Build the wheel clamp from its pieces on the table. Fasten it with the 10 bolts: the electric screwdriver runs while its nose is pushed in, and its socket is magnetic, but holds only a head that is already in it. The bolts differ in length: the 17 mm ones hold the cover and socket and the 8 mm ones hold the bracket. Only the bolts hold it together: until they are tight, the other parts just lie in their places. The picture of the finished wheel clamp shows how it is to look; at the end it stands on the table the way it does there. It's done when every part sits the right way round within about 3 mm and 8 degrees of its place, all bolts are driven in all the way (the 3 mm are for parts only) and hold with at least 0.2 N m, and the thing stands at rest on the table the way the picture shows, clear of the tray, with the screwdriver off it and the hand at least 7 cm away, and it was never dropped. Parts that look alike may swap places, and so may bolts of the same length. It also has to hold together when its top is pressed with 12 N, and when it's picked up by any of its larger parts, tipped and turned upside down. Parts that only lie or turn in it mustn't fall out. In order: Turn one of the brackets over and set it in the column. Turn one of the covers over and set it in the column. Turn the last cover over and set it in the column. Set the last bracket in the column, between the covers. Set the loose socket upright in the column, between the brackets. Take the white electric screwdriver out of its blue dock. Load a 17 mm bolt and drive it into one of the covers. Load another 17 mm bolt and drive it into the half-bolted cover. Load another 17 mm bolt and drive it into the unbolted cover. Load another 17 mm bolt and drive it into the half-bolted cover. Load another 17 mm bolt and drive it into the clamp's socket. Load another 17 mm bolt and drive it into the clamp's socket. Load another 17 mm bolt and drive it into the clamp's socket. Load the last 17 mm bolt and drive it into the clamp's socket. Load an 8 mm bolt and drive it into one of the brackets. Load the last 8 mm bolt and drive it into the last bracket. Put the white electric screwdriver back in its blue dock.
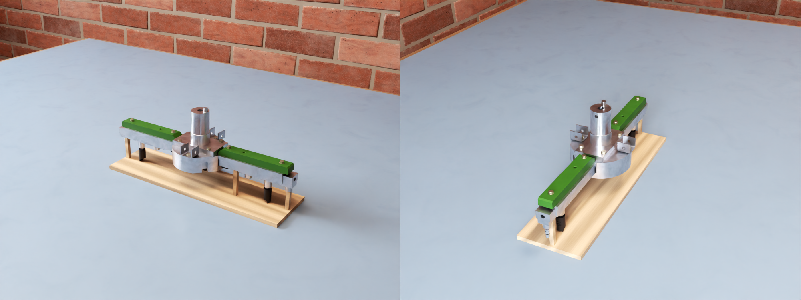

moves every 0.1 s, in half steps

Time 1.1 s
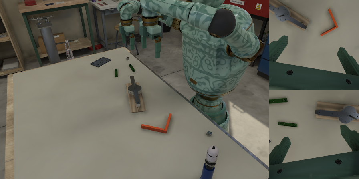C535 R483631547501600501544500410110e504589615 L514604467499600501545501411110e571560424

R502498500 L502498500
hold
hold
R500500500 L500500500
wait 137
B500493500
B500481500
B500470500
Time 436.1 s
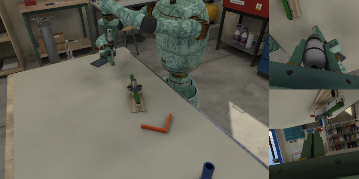C535 R458662549540541418590500544002e462632664 L458622552501600501404501527036e515585510

R502486500
R502492500
hold
hold
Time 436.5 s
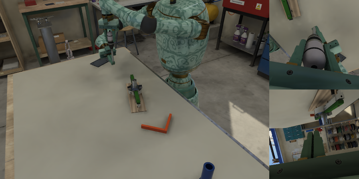C535 R459661549540541418590500544002e462631664 L458622552501600501404501527036e515585510

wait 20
R502496500
R502494500
R502494500
hold
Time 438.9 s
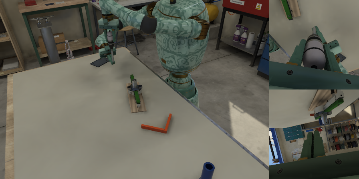C535 R459660549540541418590500544002e462631664 L458622552501600501404501527036e515585510

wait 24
R500496500
hold
R502496500
L502498500502504500500
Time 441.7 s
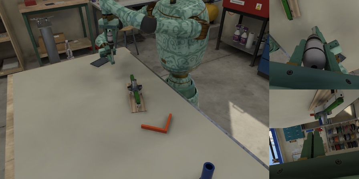C535 R459660549540541418590499544002e462631664 L458621551501600501404501528036e515585510

L502498500502516500500
hold
L502500502500494500500
L502500502500478500500
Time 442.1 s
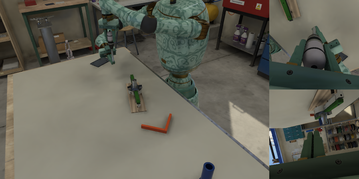C535 R459660549540541418590499544002e462631664 L458622551501600501404501529036e515585509

L502498500500474500500
L502498500500474500500
L502498500502474500500
L500500502500480500500
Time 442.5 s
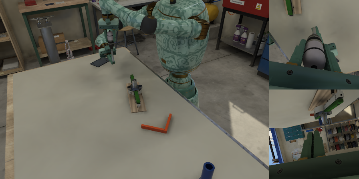C535 R459660549540541418590500544002e462631664 L458621551501600501400501510036e515586509

hold
L502498500
L502498500
hold
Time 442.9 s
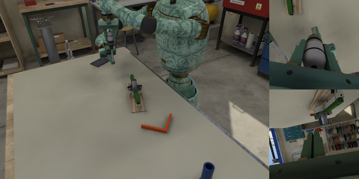C535 R459660549540541418590500544002e462631664 L458622551501600501400501508036e515586510

hold
hold
hold
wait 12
L502498500502512500500
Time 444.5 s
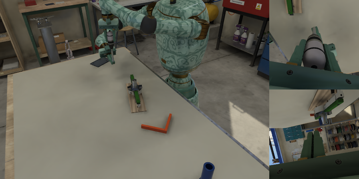C535 R459660549540541418590500544002e462631664 L458622551501600501400501508036e515586510

L502498500502528500500
L502498500500536500500
L502498502500536500500
L502498502500536500500
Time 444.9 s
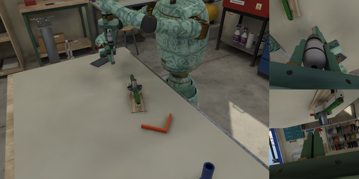C535 R459660549540541418590499544002e462631664 L458622551501600501405501531036e515585510

L502498502500538502500
L502500500500538500500
L500500500502536500500
L500500500502536500500
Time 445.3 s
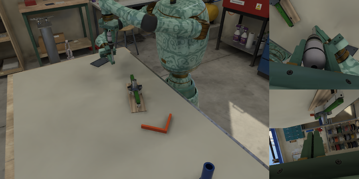C535 R459660549540541418590499544002e462631664 L458622551502600501418501557036e515583510

L502498502500534502500
L502498502500524502500
hold
hold
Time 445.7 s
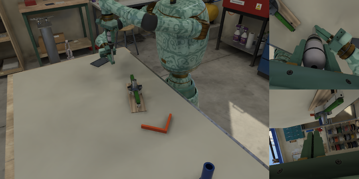C535 R459660549540541418590500544002e462631664 L458621551502600500429501570036e516582510

hold
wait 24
R500498500
L502500502502512500500
L502500502502526500500
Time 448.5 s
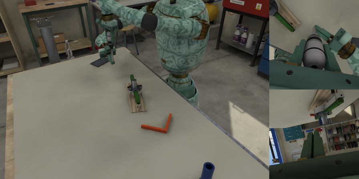C535 R458660549540541418590499544002e462631664 L458622551501600500431501573036e516582510

L502498502500534500500
L502498502500536500500e500504500
L502498502502536500500
L502500500502536500500
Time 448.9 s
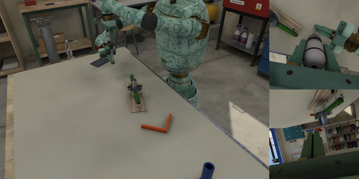C535 R458659549540541418590500544002e462630664 L458622551501600499453501588036e516582510

L502498500502538500500
L502496502502536500500
L502496502500524500500
L502496500500510500500
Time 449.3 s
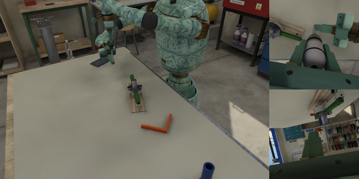C535 R458660549540541418590500544000e462630664 L459622551501600499476501597036e516581510

hold
hold
L502498502
hold
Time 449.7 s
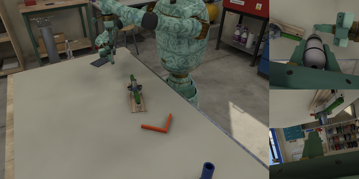C535 R458660549540541418590500544000e462630664 L458622551501600500477501597036e516581510

hold
hold
hold
hold
